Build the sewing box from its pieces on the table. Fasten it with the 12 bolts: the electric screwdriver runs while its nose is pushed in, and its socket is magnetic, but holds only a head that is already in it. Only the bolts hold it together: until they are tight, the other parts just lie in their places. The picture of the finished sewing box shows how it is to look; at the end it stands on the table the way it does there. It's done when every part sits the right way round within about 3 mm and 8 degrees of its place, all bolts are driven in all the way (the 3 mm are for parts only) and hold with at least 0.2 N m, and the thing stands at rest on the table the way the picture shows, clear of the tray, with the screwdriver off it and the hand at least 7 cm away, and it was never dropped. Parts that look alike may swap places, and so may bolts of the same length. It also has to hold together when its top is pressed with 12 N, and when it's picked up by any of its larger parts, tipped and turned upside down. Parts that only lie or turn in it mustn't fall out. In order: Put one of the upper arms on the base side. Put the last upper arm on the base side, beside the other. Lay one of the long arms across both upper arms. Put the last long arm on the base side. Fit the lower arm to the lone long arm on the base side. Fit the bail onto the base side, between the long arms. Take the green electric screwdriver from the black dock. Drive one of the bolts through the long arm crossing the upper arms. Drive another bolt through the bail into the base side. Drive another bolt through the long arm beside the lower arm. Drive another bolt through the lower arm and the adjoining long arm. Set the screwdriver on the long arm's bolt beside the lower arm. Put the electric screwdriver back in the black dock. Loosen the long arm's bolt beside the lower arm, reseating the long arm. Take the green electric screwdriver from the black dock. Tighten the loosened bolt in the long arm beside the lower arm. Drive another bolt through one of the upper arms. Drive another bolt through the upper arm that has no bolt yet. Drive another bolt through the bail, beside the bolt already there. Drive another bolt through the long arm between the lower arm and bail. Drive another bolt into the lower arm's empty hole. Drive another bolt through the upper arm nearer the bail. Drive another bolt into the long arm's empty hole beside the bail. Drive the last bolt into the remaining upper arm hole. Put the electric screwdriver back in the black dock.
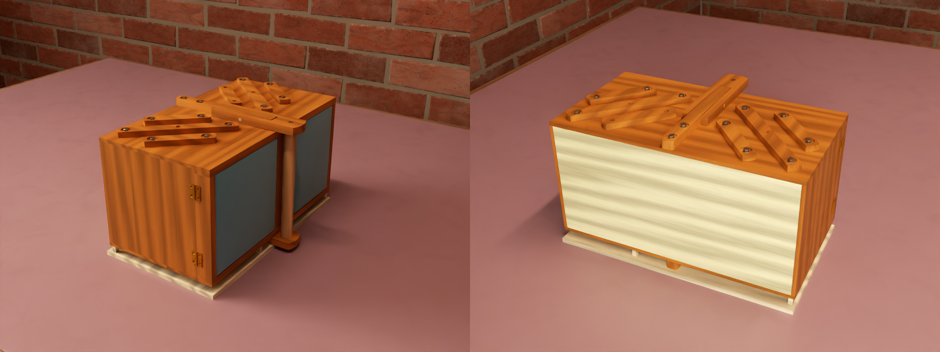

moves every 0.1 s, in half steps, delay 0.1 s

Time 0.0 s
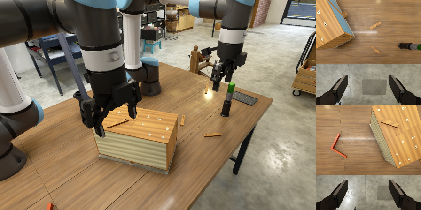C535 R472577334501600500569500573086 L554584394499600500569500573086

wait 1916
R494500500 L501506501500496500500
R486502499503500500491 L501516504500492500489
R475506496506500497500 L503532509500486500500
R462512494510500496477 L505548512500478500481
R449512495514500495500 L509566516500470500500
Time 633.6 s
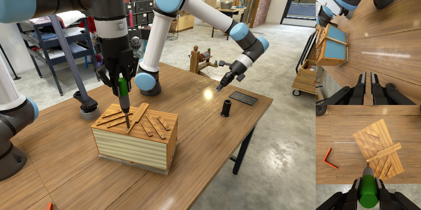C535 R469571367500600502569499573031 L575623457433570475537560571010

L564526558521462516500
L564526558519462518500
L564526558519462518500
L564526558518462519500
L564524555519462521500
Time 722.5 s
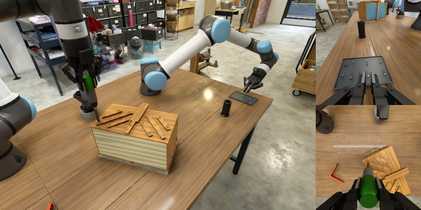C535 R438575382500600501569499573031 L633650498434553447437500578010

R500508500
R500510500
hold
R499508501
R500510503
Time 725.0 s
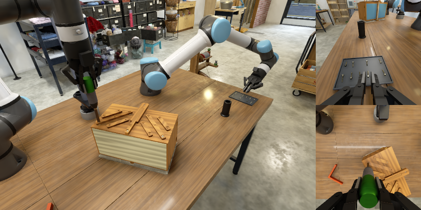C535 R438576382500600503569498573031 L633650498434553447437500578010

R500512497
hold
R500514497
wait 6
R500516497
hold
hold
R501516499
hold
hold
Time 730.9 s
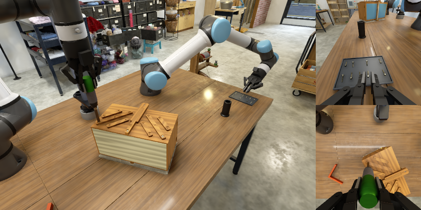C535 R438575381500600503569498573031 L633650498434553447437500578010

R500504500
hold
R499504501
R497502500
R497502497
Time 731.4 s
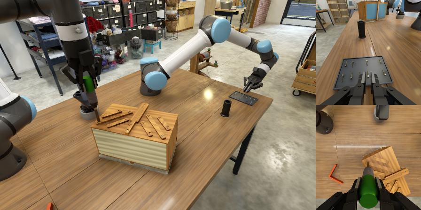C535 R438575382500600502569498573031 L633650498434553447437500578010

hold
R499504496
R500504494
hold
hold
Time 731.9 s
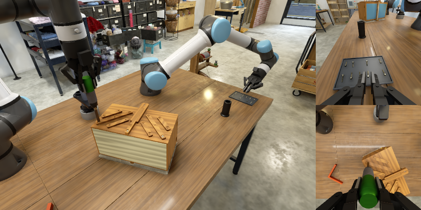C535 R438575381501600503569497573031 L633650498434553447437500578010

R501504499
hold
R500504500
hold
R499504499
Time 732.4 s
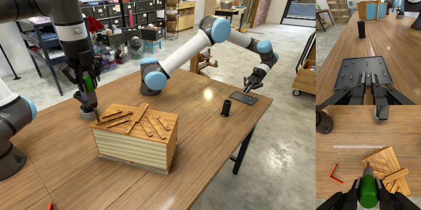C535 R438575381500600503569498573031 L633650498434553447437500578010

hold
hold
hold
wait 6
R500506497
R500508497
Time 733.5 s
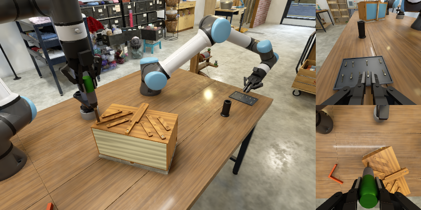C535 R438575381501600503569498573031 L633650498434553447437500578010

hold
R500508500
hold
hold
hold
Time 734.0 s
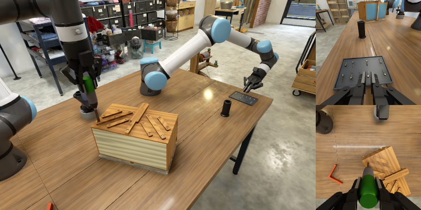C535 R438576382501600503569498573031 L633650498434553447437500578010

R500508497
hold
R499508499
R499508499
hold
R500510497
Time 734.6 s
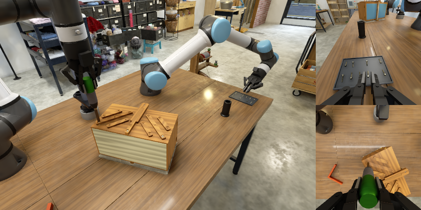C535 R438576382501600503569497573031 L633650498434553447437500578010

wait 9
R500510497
hold
hold
R500512497
hold
hold
R499512499
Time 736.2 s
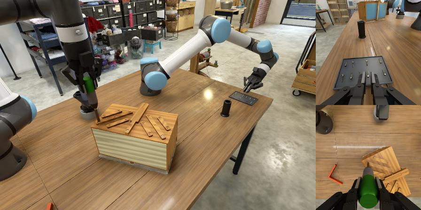C535 R438576382500600503569497573031 L633650498434553447437500578010

hold
hold
R500512497
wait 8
R500514497
hold
hold
hold
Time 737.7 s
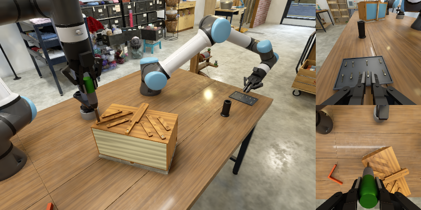C535 R438576382500600503569498573031 L633650498434553447437500578010

R500516497
hold
hold
hold
hold
R499516499
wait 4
R500518497
hold
hold
hold
R499520499
hold
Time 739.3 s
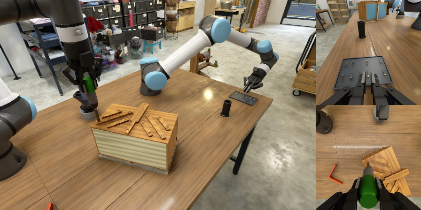C535 R438576382500600503569498573031 L633650498434553447437500578010

hold
hold
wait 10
R500518497
R500516497
R500512497
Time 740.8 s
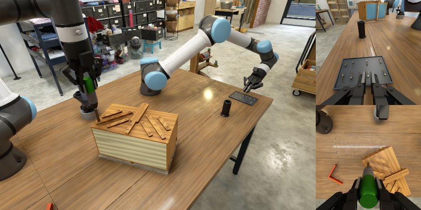C535 R438576382500600503569498573031 L633650498434553447437500578010

R500508497
R500502497
R499498499
R499496499
R500496497
R500494497
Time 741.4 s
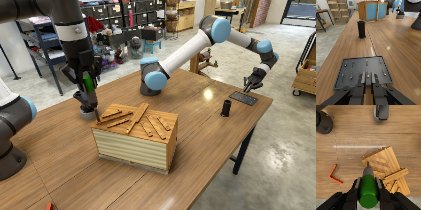C535 R438575382500600503569498573031 L633650498434553447437500578010

R500494500
R500492500
hold
hold
hold
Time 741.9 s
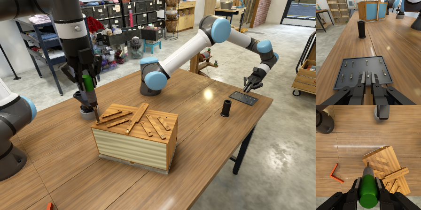C535 R438574381500600502569499573031 L633650498434553447437500578010

hold
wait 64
R500500500
R501502501
R501502501
R500502500
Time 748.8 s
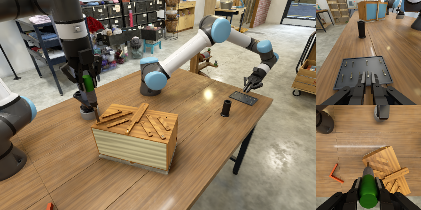C535 R438575381500600501569499573031 L633650498434553447437500578010

R501500499
hold
R501498501
R500498503
hold
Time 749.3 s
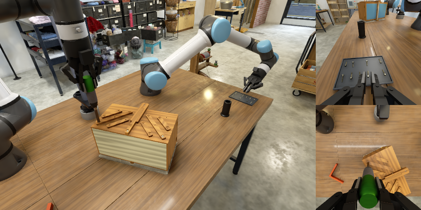C535 R438575381500600501569499573031 L633650498434553447437500578010

R497498500
R496500501
R497500500
R500498497
hold
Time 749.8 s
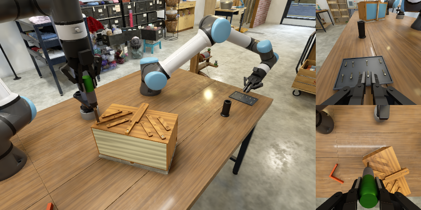C535 R438575382500600502569499573031 L633650498434553447437500578010

R501498499
hold
hold
hold
R499498501
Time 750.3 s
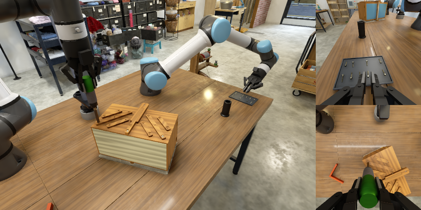C535 R438575381500600502569499573031 L633650498434553447437500578010

R500500503
R501502501
R501502499
R501502499
hold
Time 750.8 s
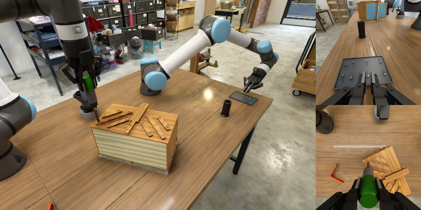C535 R438575381500600502569499573031 L633650498434553447437500578010

R501502501
R500502503
hold
R499502501
R497502500
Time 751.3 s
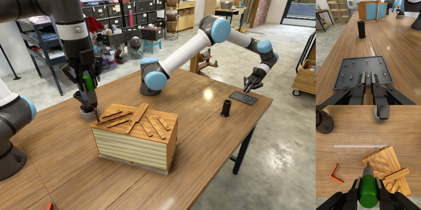C535 R438575382500600501569499573031 L633650498434553447437500578010

hold
R499502499
R500504497
R502504496
R503502497
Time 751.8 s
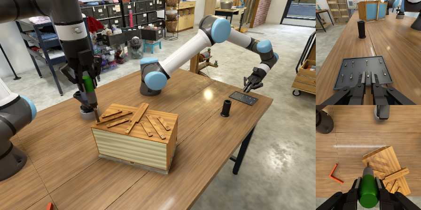C535 R438575381501600502569498573031 L633650498434553447437500578010

R503502500
R501502501
R499502501
R499502501
hold
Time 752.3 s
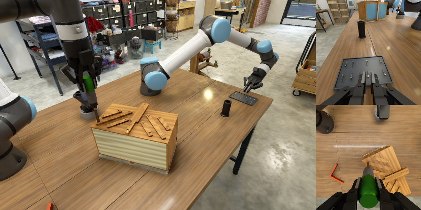C535 R438575381500600501569499573031 L633650498434553447437500578010

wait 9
R500504500
R500506500
R500506500
R500506500
hold
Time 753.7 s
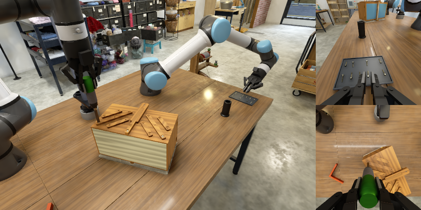C535 R438575381500600501569499573031 L633650498434553447437500578010

R500506500
hold
R497508500
hold
hold
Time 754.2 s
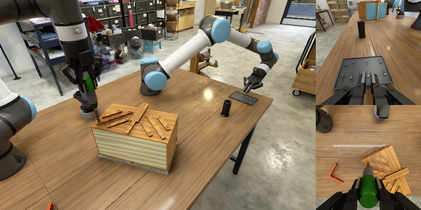C535 R438576381501600501569498573031 L633650498434553447437500578010

R499508501
hold
hold
hold
hold
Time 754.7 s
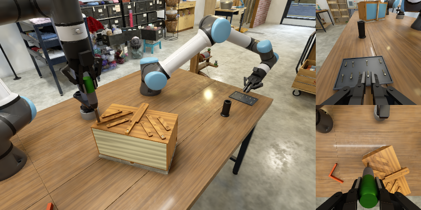C535 R438576381501600501569498573031 L633650498434553447437500578010

R499508499
hold
hold
R497508503
hold
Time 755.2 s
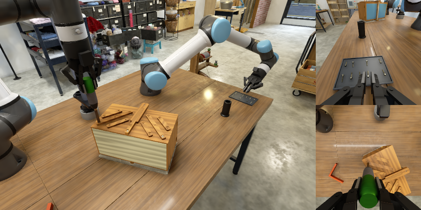C535 R438576381501600501569498573031 L633650498434553447437500578010

R499510501
hold
hold
hold
hold
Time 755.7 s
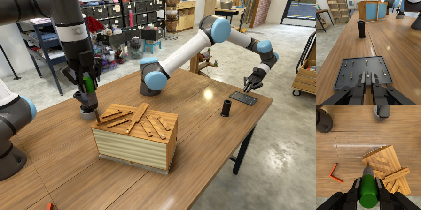C535 R438576381501600501569499573031 L633650498434553447437500578010

hold
R499510501
hold
hold
R497512503
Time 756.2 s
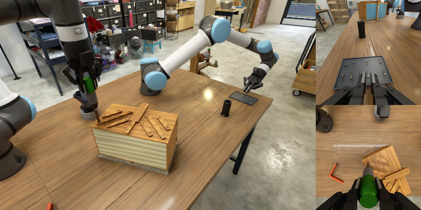C535 R438576381501600501569499573031 L633650498434553447437500578010

hold
hold
hold
hold
hold
